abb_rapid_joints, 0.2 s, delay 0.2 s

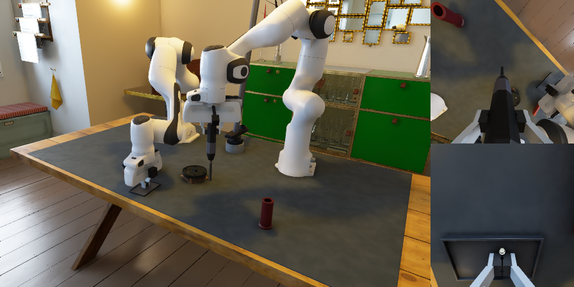R joints 38 39 -10 114 14 28 -80, 589 -89 15, -1 0 -100, -99 -13 1, 2. L joints 44 -6 -25 132 -3 54 62, 530 196 291, 0 -1 -100, 64 -77 1, 32. Camera 1394 772 633, -79 -51 -35, -55 83 3
T_ROB_R: MoveAbsJ [37.7,39.4,-9.8,114.4,14.1,27.6,-80.2], vmax, fine, tool0;
T_ROB_R: g_MoveTo 1.9;
T_ROB_L: MoveAbsJ [44.3,-6.4,-24.7,131.7,-3.1,54.2,61.5], vmax, fine, tool0;
T_ROB_L: g_MoveTo 31.9;

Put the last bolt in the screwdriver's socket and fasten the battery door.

T_ROB_R: MoveAbsJ [37.8,38.8,-10.0,114.6,13.9,27.9,-80.1], vmax, fine, tool0;
T_ROB_R: g_MoveTo 5.4;
T_ROB_L: MoveAbsJ [44.3,-6.4,-24.8,131.6,-2.9,54.5,61.4], vmax, fine, tool0;
T_ROB_L: g_MoveTo 0.0;
